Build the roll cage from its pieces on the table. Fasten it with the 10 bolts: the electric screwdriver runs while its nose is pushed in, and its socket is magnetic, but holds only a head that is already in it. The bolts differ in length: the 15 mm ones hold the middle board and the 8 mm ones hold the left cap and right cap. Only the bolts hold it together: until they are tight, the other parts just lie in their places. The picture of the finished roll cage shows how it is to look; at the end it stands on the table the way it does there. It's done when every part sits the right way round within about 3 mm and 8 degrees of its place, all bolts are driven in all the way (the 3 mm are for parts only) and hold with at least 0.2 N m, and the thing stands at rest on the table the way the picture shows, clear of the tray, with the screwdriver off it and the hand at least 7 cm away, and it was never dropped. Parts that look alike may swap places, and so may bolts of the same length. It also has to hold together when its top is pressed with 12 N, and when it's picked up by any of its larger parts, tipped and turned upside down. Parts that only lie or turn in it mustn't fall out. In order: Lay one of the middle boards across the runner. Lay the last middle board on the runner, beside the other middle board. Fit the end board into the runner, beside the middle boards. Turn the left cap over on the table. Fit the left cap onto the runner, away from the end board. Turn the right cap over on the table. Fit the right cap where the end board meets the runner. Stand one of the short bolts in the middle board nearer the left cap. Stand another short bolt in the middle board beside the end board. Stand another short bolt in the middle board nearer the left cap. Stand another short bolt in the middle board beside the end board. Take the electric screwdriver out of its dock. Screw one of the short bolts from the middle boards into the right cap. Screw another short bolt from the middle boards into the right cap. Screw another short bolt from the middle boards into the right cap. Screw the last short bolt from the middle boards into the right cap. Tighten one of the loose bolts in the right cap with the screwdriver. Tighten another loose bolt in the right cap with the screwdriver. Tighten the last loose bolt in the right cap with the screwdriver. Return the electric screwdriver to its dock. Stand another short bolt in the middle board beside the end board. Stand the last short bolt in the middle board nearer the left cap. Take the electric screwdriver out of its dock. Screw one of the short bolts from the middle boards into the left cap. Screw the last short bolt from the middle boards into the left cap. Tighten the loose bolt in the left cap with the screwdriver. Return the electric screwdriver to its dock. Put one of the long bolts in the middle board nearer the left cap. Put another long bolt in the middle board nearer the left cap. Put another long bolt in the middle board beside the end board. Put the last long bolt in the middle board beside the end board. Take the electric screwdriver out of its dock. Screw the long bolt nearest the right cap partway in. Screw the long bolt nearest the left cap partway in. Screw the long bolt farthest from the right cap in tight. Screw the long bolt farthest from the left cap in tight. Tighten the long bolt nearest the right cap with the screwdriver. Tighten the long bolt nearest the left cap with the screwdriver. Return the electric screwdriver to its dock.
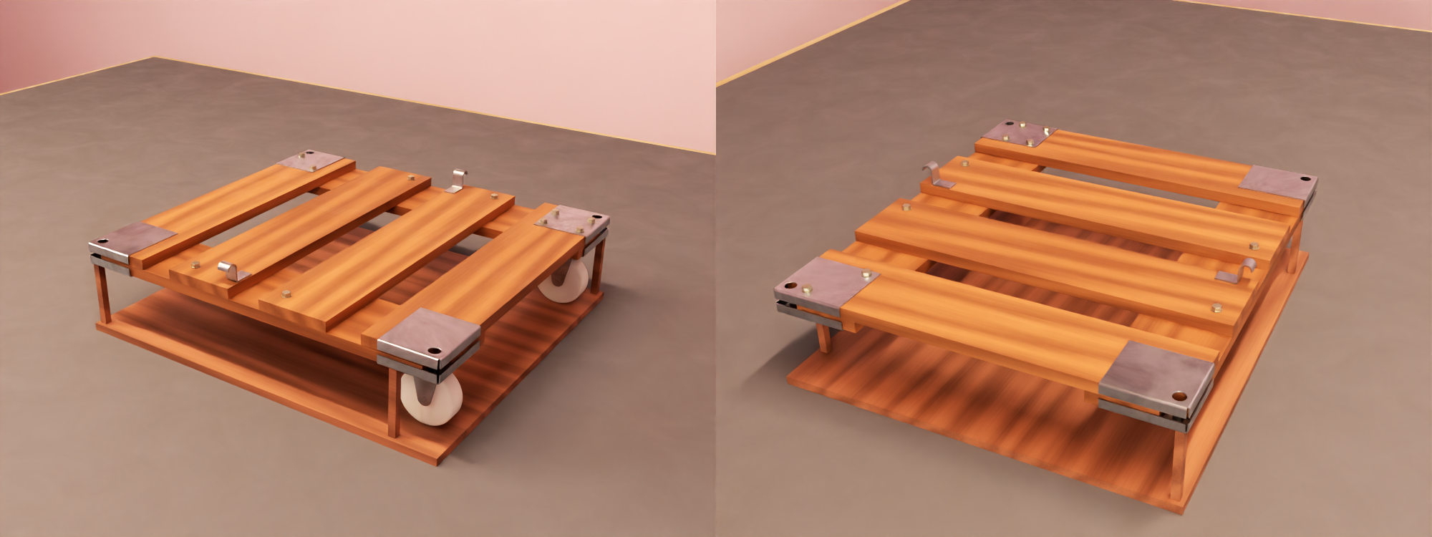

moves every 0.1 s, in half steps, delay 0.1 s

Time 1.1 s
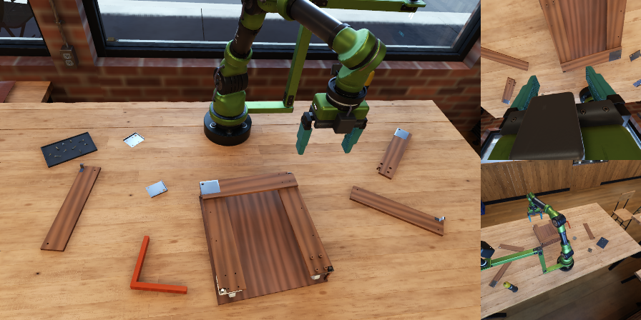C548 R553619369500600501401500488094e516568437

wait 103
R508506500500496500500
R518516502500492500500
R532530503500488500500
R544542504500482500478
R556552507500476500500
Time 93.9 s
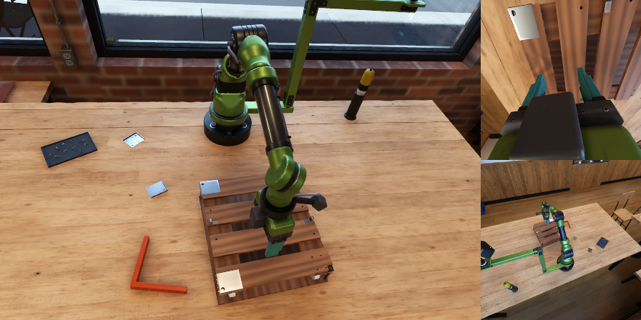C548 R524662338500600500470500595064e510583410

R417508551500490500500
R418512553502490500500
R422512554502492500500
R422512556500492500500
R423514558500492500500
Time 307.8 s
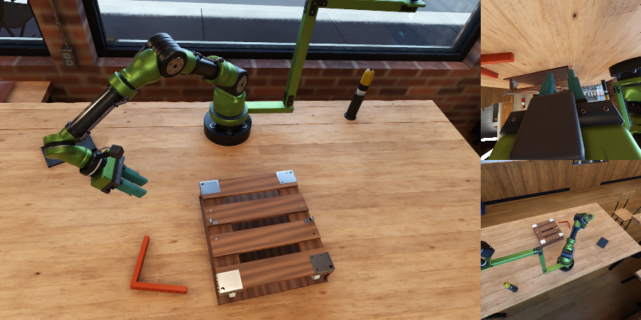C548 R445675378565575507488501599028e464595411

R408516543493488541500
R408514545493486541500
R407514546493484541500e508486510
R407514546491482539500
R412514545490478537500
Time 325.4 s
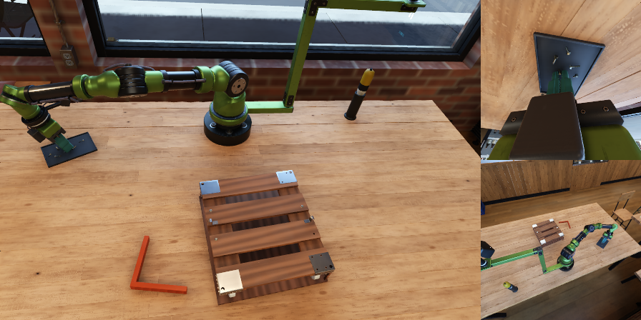C548 R376692426524596513421512559006e438622422

R513464487502492498500
R523446472505484497500e526474475
R534438459509478496500
R547444449512472494500
R554456445513468495500
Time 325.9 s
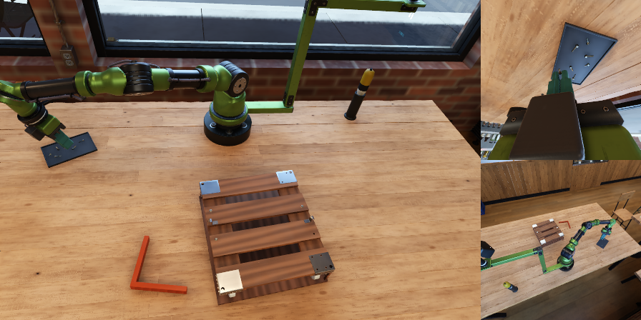C548 R382681419524595520413511548006e444616417

R559470442513466495500
R561482440515466495500
R562492442515466495500
R564494445515464497500
R566494445515464499500e573492457
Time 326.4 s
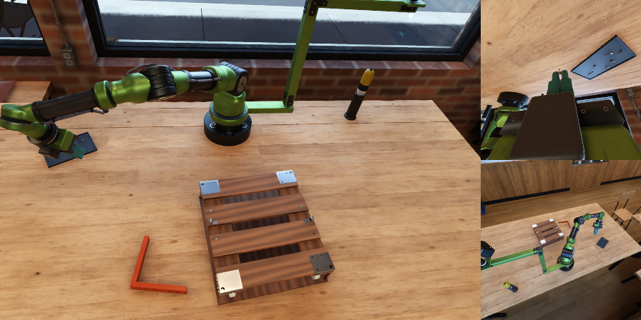C548 R399675403518590540403510520006e460609405

R568492444515466499500
R570492444515466499500
R572492445514466501500
R576492448514466503500
R577490450514466503500
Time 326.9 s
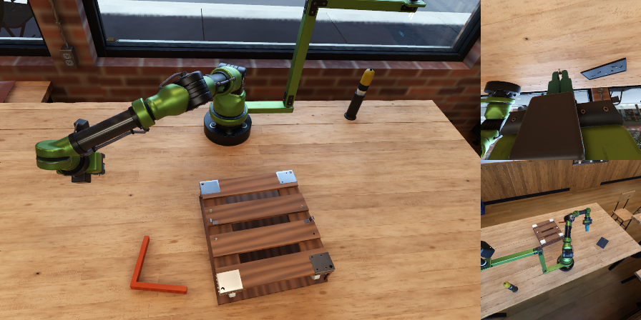C548 R418672388501584555401509488006e480606395

R577490450515466506500e583498486
R579490450515466506500
R579490452513466505500
R576490454513466507500
R578492456512466509500
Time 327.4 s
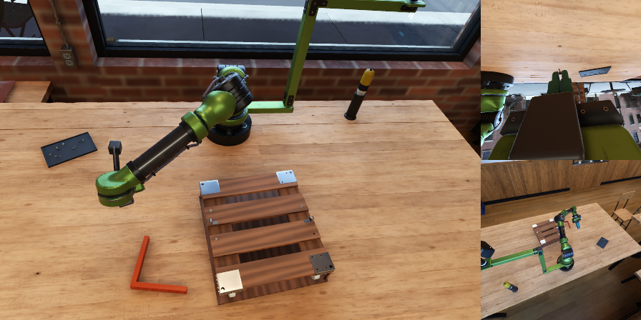C548 R439670375478576562410508458006e502604393

R581494459512466509500e578506508
R583492460510466509500
R583492461510466509500
R587490462510466510500
R590492463510466510500
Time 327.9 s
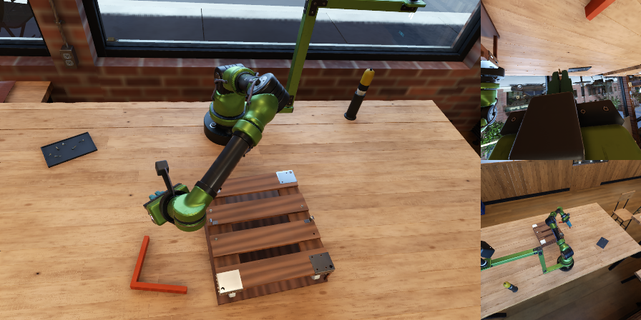C548 R461667364452566557427506432006e523605395

R590494463508466512500e571516522
R588496467508466512500
R587496471507466514500
R588496473505466513500
R592494476505466513500
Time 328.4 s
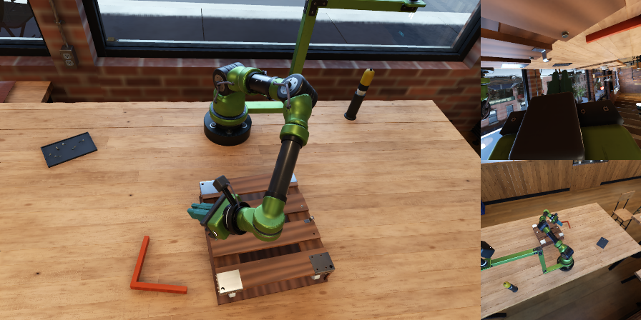C548 R485666355428555542452504412006e541608402

R593492478505466513500
R592492482503466513500
R591492486503464513500e554516543
R589492486501464515500
R589492488501466515500
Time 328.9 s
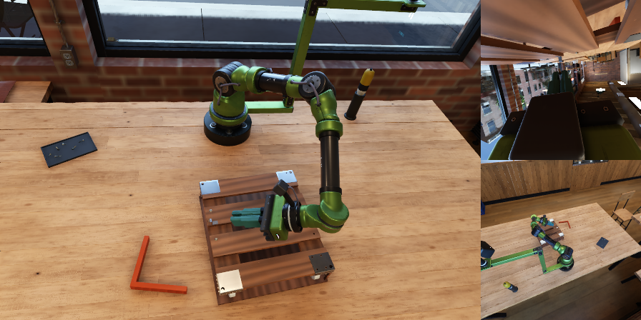C548 R510664350412544517483503401006e556612412

R589494489499466514500
R588494491499466514500
R590494492499466514500e526508537
R590494494496466516500e516498528
R591494498495466513500e509490525
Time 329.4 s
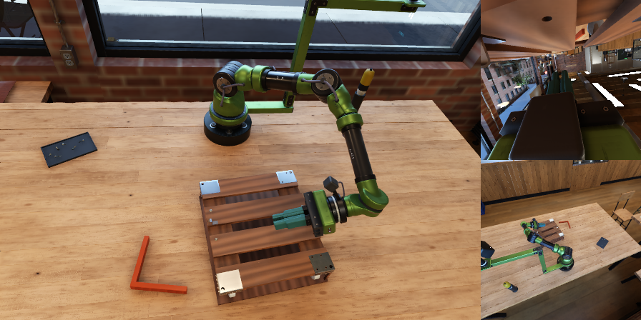C548 R534662347406531486515502401006e566615423

R585500503495466513500e508492520
R581512504495468513500e511502517
R569522502493472511500e510512510
R553528502494478507500e507514504
R534526502497484503500
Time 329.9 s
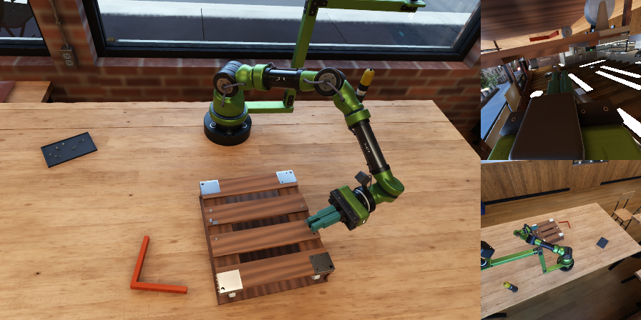C548 R556664348411519458543500410006e568616428

R516520500500492502500e501508494
R506512499
hold
R498500500500500500500
R498500500
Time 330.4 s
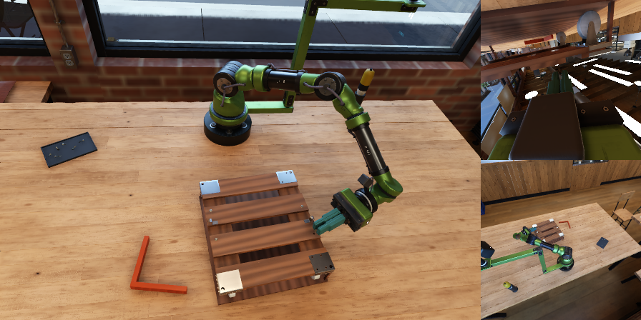C548 R559668348413517453547500412006e569618428

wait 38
R500502500
R500506502e495498493
R500508502
R498506502
R500508502e496500491
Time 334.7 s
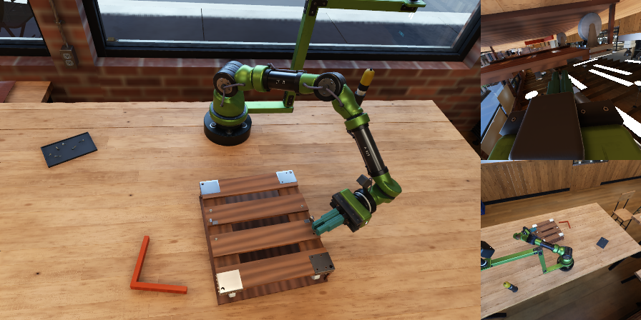C548 R559669348413517453547500412006e568617427

R500508500
R500506500e494500488
R500506500
R500504500
R500506500
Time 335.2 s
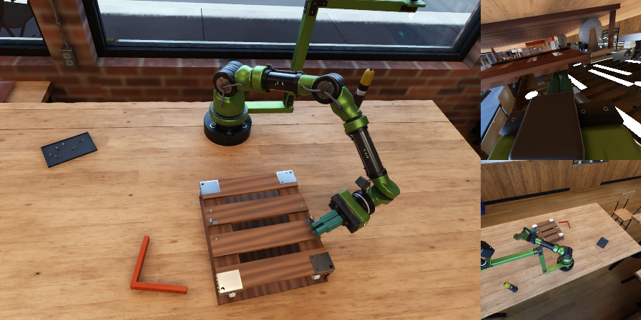C548 R559671348413517453547500412006e567617425

hold
hold
hold
hold
hold
hold
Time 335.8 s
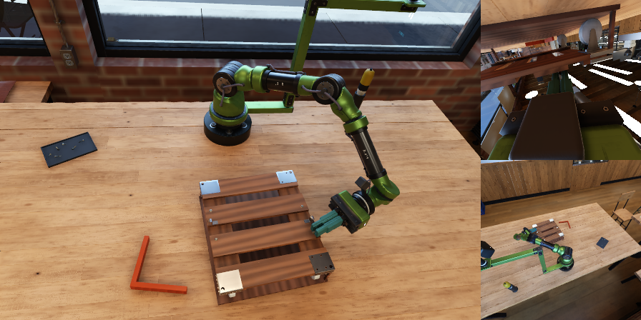C548 R559671348413517453547500412006e567618425

hold
hold
hold
R500502500
R500498500
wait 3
R502502500
R502504500
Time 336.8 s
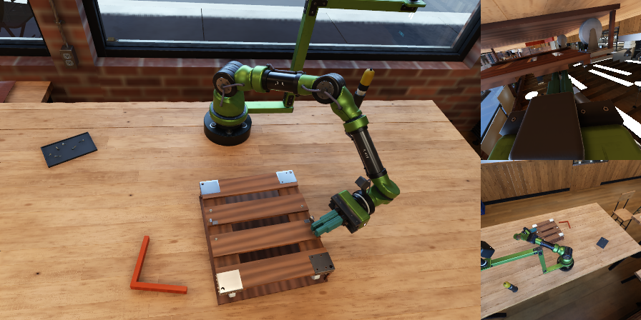C548 R559671348413517453547500412006e567617425

R500506500
hold
hold
hold
hold
hold
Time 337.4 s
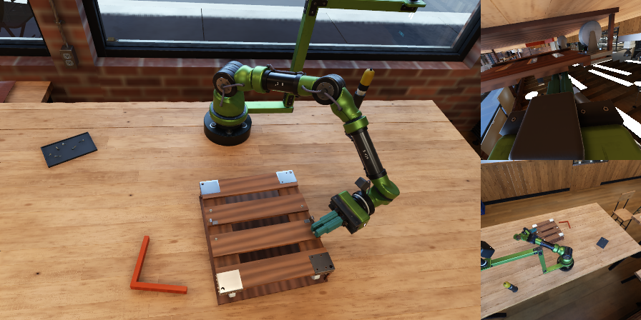C548 R559672348413517453547500412006e567618425

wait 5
R498502500
R498504500
R498504500500500500514
R498502500500500500508
R498502500
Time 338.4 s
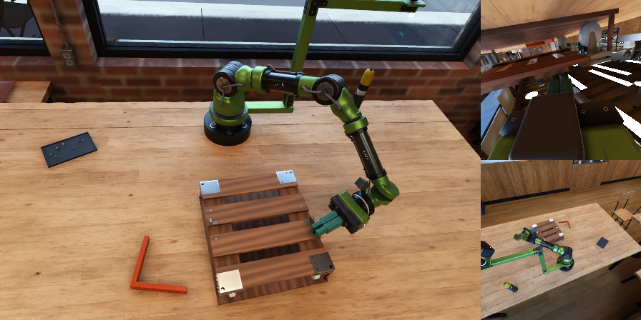C548 R559672348413517453548500412006e567618425

hold
hold
hold
hold
hold
hold
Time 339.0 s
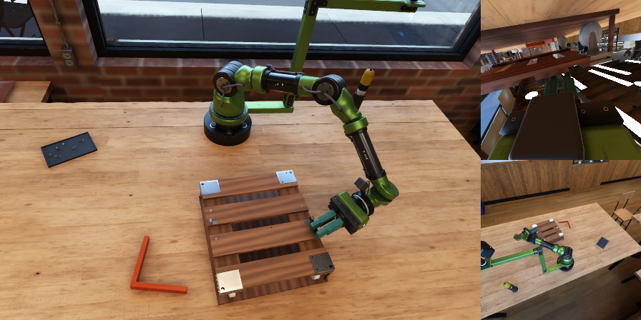C548 R559672348413517453547500412014e567618424

hold
hold
hold
hold
hold
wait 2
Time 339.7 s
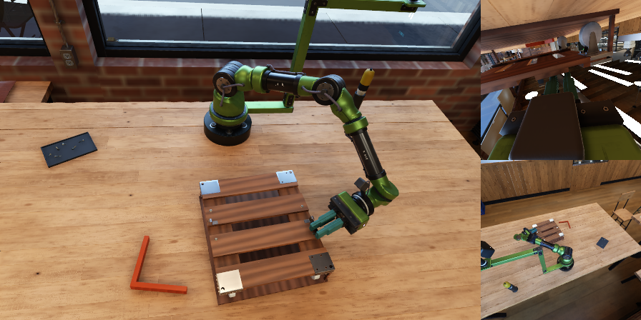C548 R559672348413517453547500412014e567618424

hold
hold
hold
hold
hold
hold
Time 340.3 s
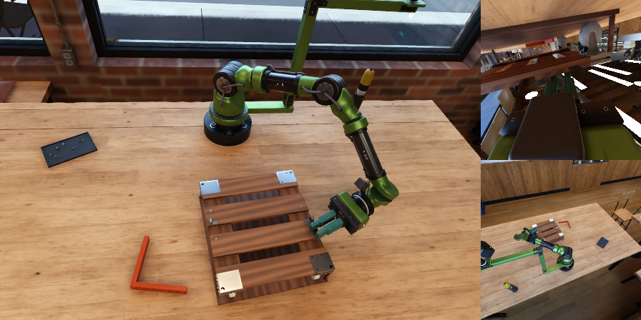C548 R559672348413517453548500412014e567618424

hold
hold
hold
hold
hold
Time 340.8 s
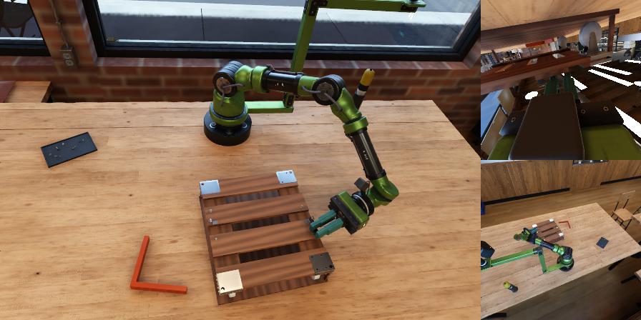C548 R559672348413517453548500412014e567618424

hold
hold
hold
hold
hold
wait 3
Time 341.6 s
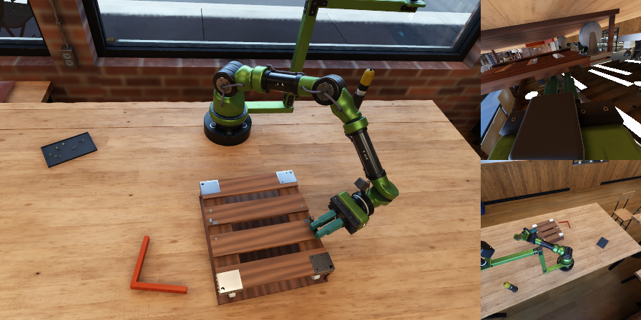C548 R559672348413517453548500412014e567618424

hold
hold
hold
hold
hold
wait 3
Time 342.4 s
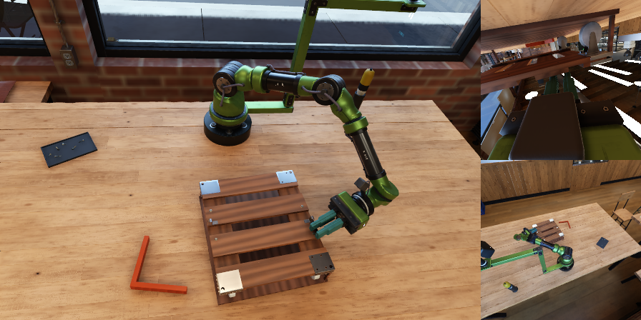C548 R559672348413517453548500412014e567618424

hold
hold
hold
hold
hold
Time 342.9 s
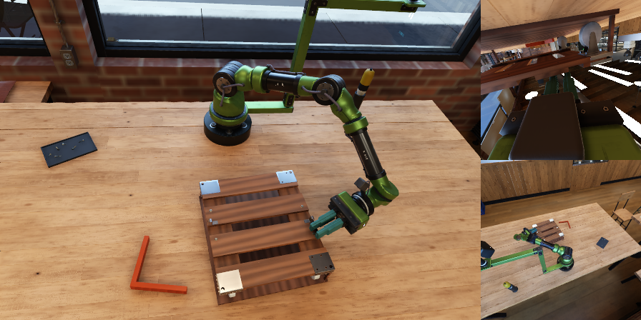C548 R559672348413517453548500412014e567618424

hold
hold
hold
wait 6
R502498500
R503488503500500498500
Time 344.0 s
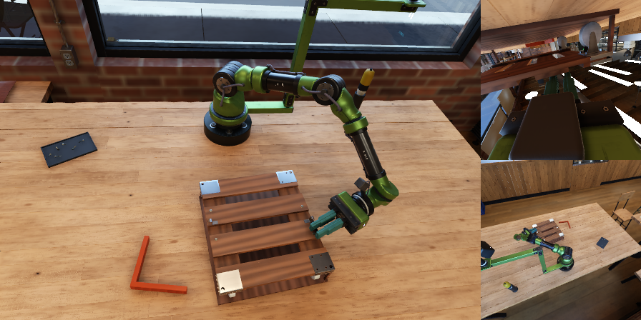C548 R559672348413517453547500412014e567618424

R508476510503498495500
R517468522507496487500e483446511
R530470538513494478500e473432508
R543478553517494471500
R553488565520492468540
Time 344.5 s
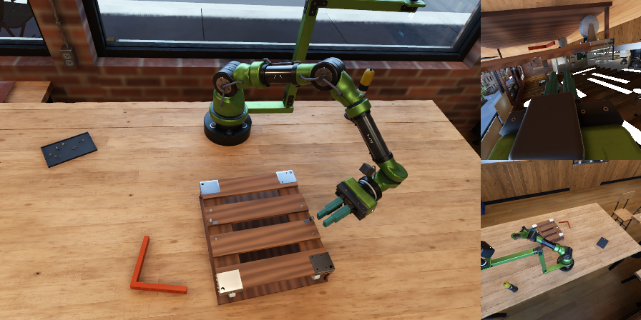C548 R564666355418531452551500414014e564608427

R558496571523492464540e467438517
R557498575525490463540
R556498578525490463540
R557498581527490463540
R555498582527492463540
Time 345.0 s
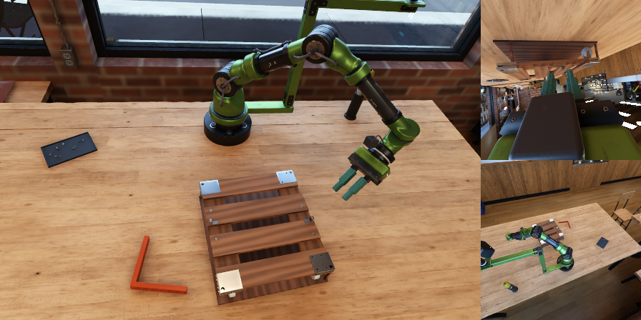C548 R579665375439566456559500419031e555591432

R551498581529492464532
R549496583528490465500
R548494585528490465500
R545494588530490466500
R545492590532490466500
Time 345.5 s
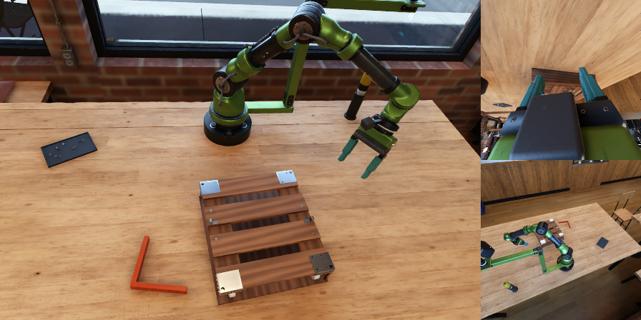C548 R593663398468591472566500425070e545580435

R545492592532490466500
R542490594532490468500
R540488593532490468500
R538486593534490469500
R534486594534490469500
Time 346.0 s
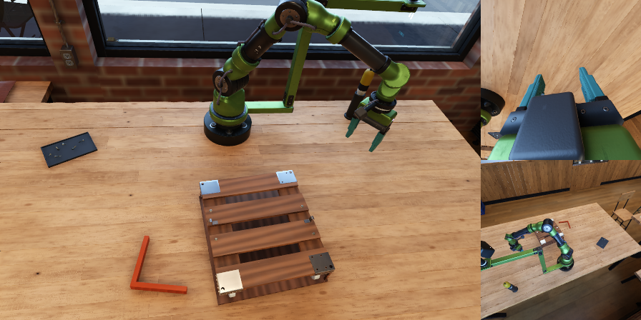C548 R605661423499600500573500432070e535574437

R532484595534490469500
R530484595535490471500
R526484594537490472500
R523482596537490472500
R521482595537490474500
